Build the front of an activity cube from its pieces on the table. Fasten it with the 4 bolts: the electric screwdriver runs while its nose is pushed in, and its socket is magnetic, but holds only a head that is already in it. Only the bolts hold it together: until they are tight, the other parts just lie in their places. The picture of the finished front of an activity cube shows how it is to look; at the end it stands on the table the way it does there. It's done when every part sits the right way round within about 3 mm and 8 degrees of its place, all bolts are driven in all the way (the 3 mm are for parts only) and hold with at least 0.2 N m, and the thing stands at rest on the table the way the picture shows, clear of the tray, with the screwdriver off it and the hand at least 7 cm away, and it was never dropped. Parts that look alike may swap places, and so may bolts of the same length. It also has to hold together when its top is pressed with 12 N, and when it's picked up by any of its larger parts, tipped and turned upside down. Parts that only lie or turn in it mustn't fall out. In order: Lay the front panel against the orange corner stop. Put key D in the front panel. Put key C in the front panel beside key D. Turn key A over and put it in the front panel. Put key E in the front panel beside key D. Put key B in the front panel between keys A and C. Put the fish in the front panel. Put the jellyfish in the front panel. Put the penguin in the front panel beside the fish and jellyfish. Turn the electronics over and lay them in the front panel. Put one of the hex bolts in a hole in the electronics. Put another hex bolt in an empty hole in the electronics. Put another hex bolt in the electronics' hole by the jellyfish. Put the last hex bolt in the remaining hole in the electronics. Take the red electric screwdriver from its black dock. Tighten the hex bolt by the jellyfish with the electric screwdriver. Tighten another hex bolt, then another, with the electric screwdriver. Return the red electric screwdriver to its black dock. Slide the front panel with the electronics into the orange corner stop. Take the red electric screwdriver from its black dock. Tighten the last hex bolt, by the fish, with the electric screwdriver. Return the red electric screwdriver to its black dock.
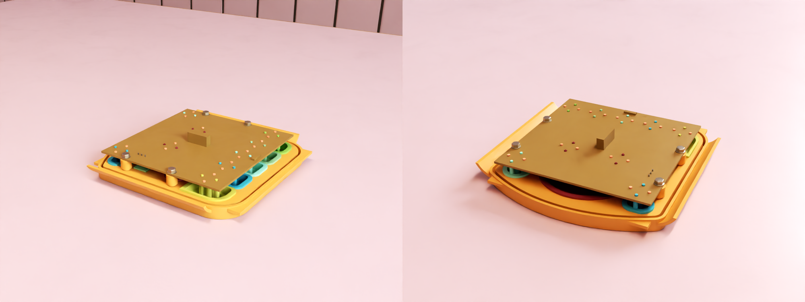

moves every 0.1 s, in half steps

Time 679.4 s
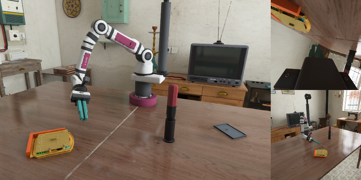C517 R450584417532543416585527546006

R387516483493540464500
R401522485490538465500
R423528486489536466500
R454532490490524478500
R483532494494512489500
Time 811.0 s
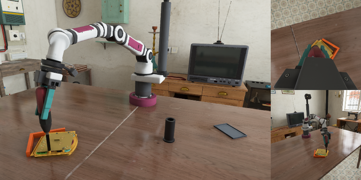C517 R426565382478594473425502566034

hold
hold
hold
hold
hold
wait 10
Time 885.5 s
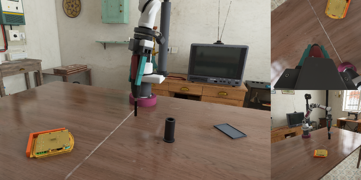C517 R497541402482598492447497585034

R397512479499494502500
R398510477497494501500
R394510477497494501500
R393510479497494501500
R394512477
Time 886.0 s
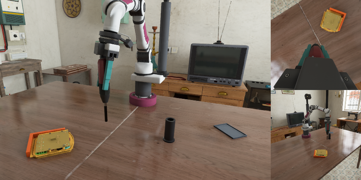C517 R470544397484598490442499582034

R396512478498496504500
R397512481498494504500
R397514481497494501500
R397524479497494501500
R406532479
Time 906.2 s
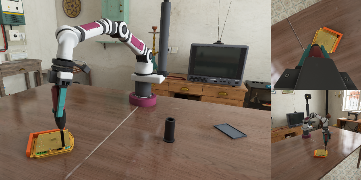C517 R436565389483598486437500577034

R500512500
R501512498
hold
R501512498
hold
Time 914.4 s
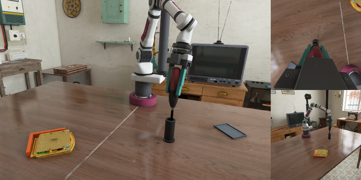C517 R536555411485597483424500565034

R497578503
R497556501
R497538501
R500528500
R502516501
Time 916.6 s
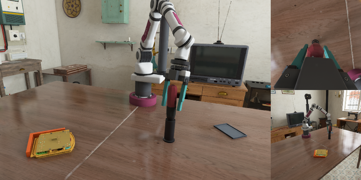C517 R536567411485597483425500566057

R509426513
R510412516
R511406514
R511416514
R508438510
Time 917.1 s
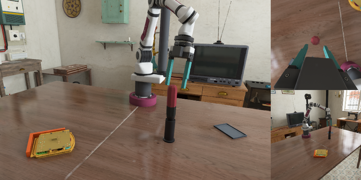C517 R539544415486597483425501566057

R506464507
R504484502
hold
hold
hold
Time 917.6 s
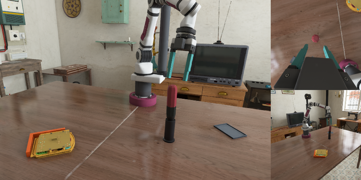C517 R540540415486598483425500566057

hold
hold
hold
hold
hold
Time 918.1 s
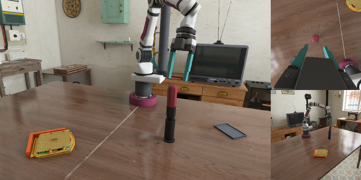C517 R540540415485598483425500566057

done
